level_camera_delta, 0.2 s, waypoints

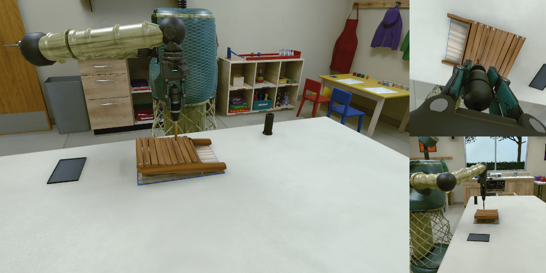R -100 286 836, 0 100 -1, -97 0 -26, 35. Base. Camera 517, 1 45 89, 100 -2 0

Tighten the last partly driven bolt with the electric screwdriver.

R480500540501500500490 B500500500
